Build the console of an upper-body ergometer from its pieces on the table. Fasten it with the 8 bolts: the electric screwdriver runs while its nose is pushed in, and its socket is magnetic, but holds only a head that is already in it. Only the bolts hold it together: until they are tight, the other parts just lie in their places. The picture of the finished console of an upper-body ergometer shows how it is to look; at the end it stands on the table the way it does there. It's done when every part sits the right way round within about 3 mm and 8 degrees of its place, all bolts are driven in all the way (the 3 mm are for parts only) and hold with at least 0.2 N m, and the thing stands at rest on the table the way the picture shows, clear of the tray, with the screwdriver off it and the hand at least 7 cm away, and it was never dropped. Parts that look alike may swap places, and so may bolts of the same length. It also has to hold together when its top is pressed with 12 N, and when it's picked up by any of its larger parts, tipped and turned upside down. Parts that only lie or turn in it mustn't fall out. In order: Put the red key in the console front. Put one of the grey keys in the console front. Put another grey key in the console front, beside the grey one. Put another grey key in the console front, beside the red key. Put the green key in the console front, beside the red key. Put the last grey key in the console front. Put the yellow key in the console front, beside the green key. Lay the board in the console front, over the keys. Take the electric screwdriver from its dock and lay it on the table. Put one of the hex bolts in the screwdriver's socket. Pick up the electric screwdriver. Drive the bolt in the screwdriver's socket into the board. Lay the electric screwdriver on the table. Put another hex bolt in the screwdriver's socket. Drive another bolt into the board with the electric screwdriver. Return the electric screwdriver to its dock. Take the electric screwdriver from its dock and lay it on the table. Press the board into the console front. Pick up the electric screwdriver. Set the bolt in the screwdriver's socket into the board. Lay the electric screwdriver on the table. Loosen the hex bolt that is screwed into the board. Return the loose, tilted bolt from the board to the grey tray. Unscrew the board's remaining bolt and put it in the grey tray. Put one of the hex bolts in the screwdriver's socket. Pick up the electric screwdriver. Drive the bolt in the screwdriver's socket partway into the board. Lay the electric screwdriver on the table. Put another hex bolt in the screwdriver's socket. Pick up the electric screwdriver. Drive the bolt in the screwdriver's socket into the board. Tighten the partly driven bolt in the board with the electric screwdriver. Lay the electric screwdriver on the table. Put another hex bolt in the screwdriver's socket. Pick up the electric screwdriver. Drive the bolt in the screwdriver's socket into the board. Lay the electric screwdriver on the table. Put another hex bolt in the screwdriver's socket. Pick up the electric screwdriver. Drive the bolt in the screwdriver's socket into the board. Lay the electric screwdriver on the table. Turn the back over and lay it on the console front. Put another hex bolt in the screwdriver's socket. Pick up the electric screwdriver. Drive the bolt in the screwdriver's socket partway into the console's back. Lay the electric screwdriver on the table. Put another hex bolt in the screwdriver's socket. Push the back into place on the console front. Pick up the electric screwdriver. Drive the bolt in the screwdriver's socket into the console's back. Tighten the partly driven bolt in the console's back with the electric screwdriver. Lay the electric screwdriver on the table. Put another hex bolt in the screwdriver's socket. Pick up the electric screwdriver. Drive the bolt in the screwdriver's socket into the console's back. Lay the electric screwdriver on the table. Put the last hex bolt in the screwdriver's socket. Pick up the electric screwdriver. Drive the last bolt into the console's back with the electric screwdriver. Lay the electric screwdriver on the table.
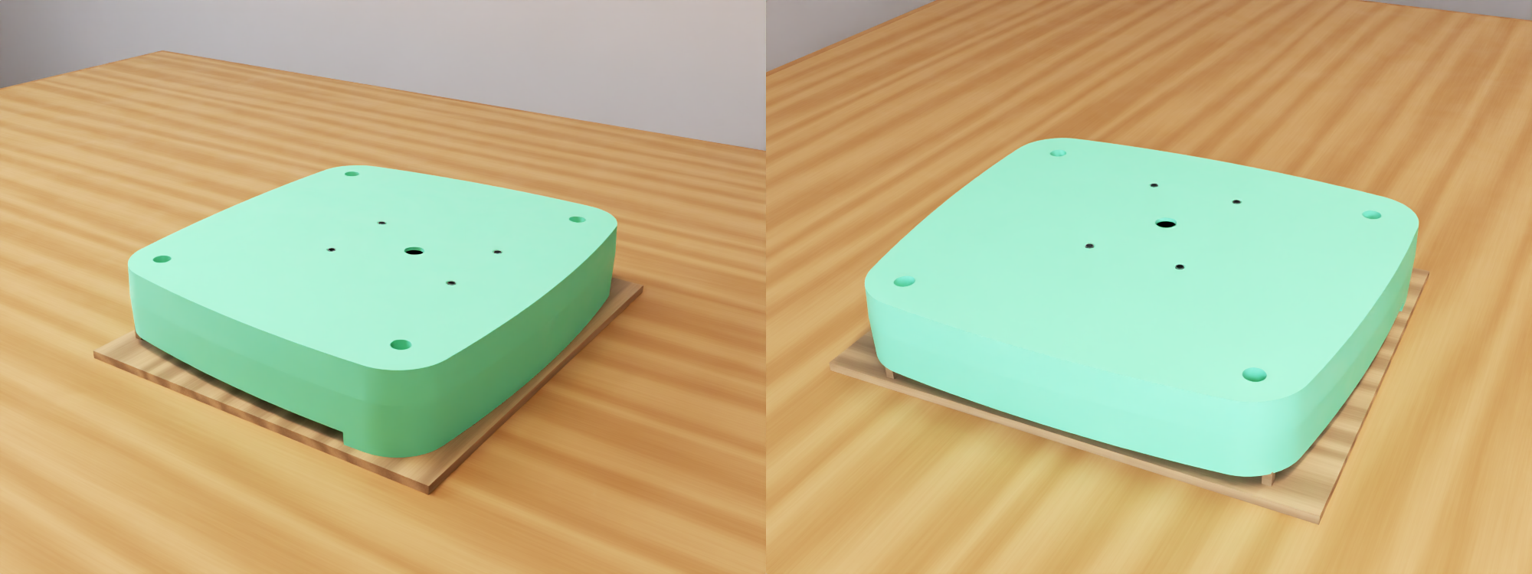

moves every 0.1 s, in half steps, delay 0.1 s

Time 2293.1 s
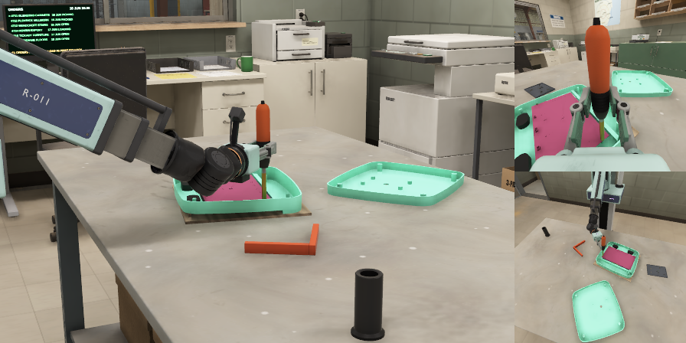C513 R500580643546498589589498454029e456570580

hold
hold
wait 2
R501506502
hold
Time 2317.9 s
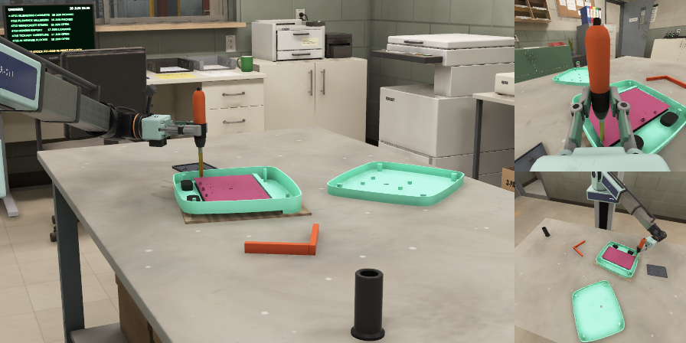C513 R464579697595499470470499405029e402572691

hold
hold
hold
hold
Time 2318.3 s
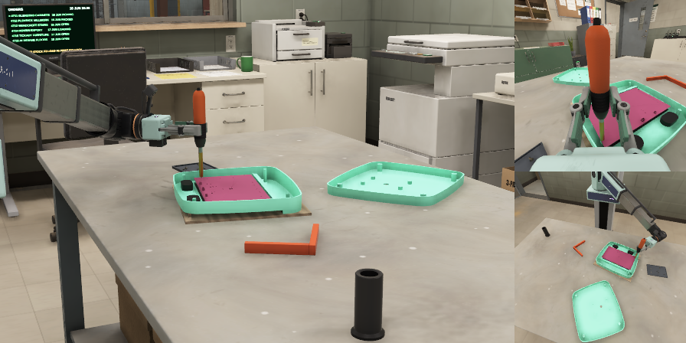C513 R464579697595499470470499405029e402572691

hold
hold
hold
hold
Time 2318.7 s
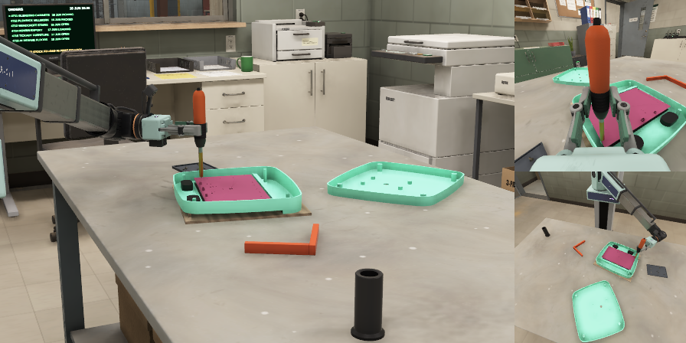C513 R464579697595499470470499405029e402572691

hold
hold
hold
hold
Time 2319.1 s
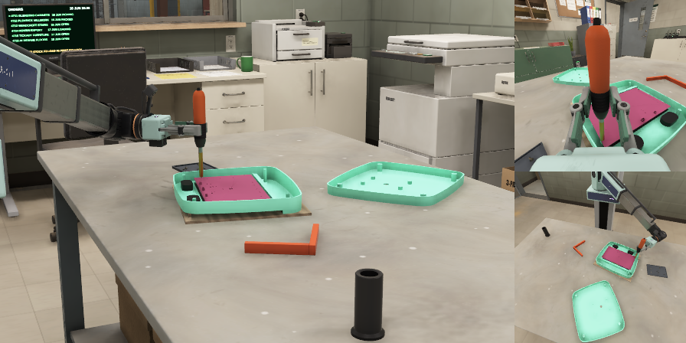C513 R464579697595499470470499405029e402572691

hold
hold
hold
hold
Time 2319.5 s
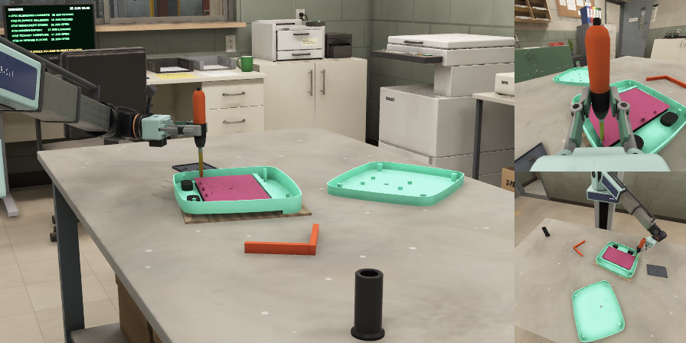C513 R464579697595499470470499405029e402572691

hold
hold
hold
hold
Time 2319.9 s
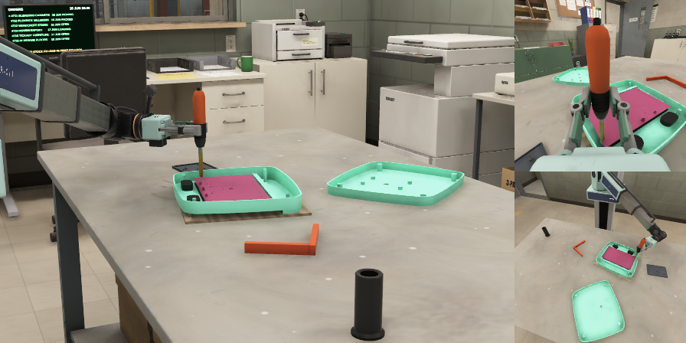C513 R464579697595499470470499405029e402572691

hold
hold
hold
hold
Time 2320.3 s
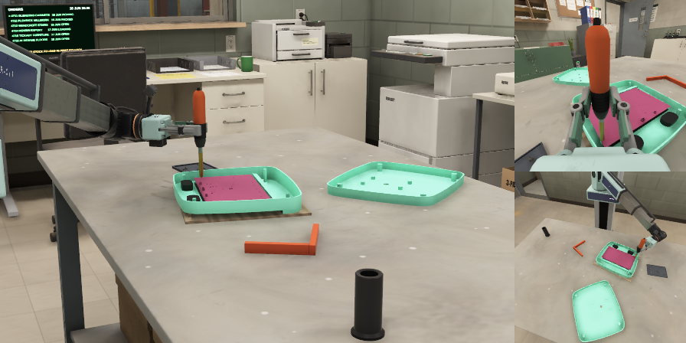C513 R464579697595499470470499405029e402572691

hold
hold
hold
hold
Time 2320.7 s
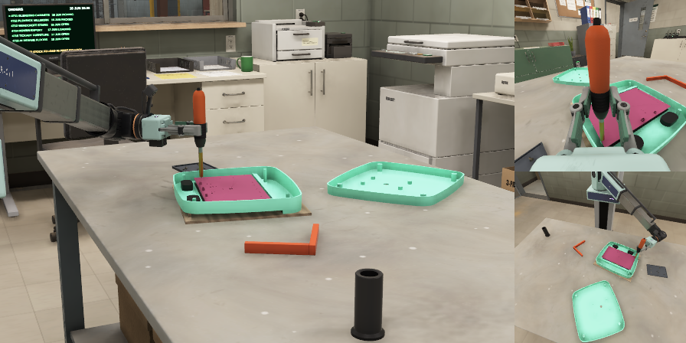C513 R464579697595499470470499405029e402572691

hold
R502502499
R500504500
hold
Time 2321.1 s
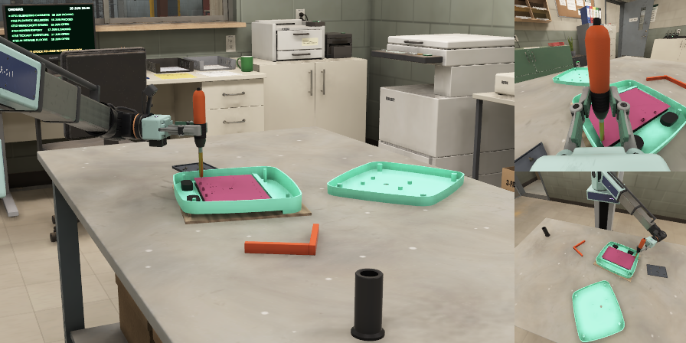C513 R464579697595499470470499405029e402572691

R500506500
hold
hold
hold
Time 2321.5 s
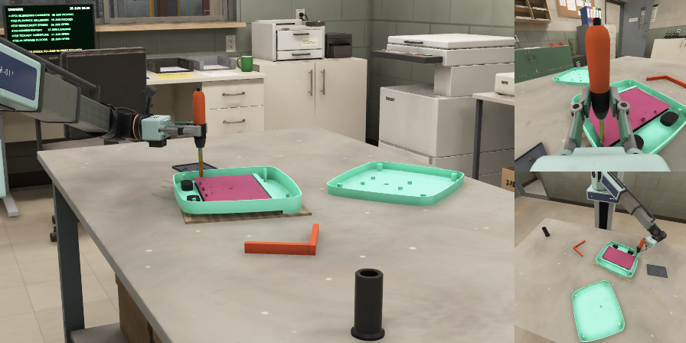C513 R464579697595499470470499405029e402573691

hold
R502506499
hold
hold
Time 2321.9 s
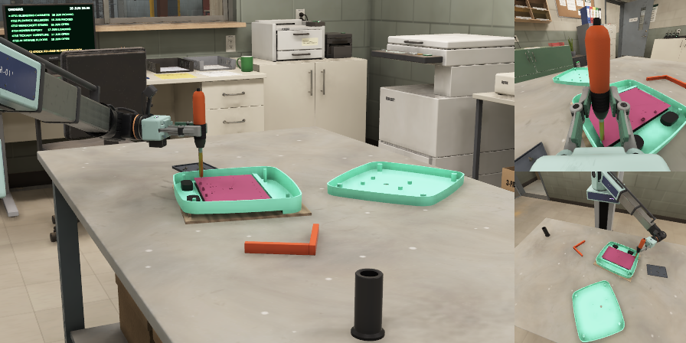C513 R464580697595499470470499405029e402573691

hold
hold
hold
R500506500
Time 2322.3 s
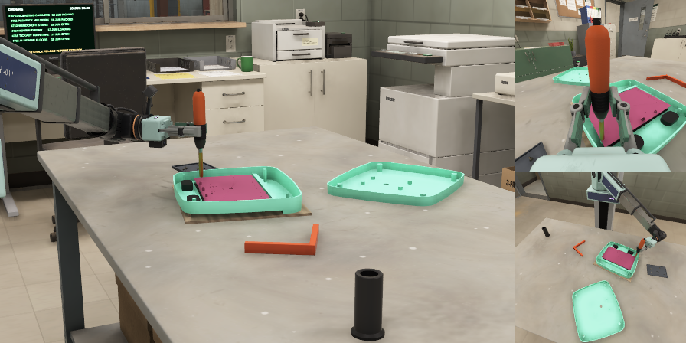C513 R464580697595499470470499405029e402573691

hold
hold
R503506501498500501500
hold
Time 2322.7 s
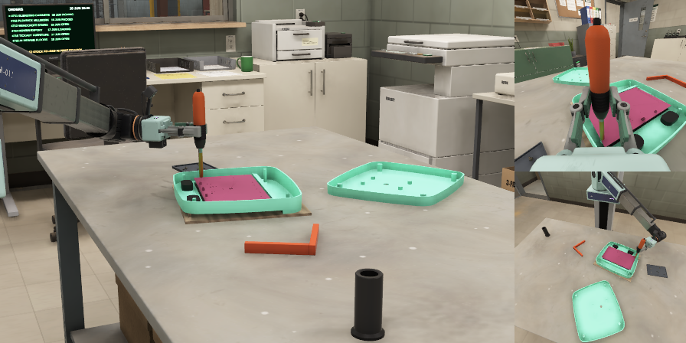C513 R464580697595499470470499405029e402573691

hold
hold
hold
hold
